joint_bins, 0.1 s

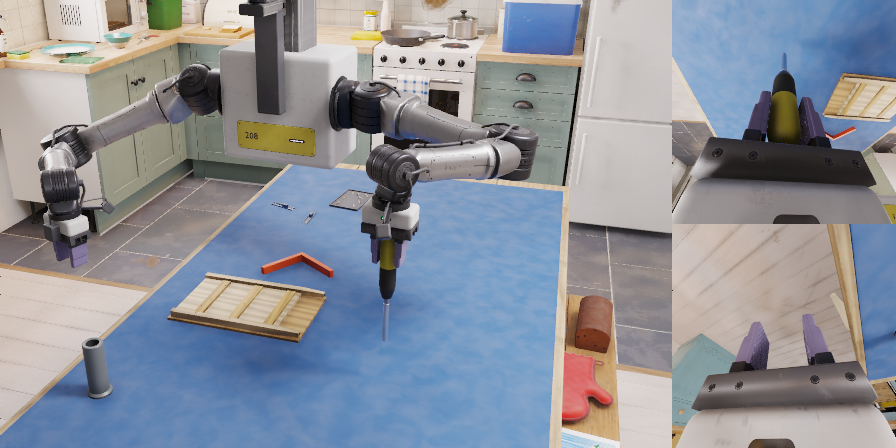R joints 48 56 -54 107 -111 96 -122, 481 -332 137, 0 -1 -100, 26 96 -1, 44. L joints 78 71 -73 108 88 -97 36, 471 409 269, 0 -1 -100, -1 -100 1, 32. Torso joints 491. Base. Camera 1639 751 877, -85 -33 -41, -36 93 0

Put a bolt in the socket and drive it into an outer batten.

128 128 128 128 128 128 127 118 128 128 128 128 128 128 128 0 128 110 127 129
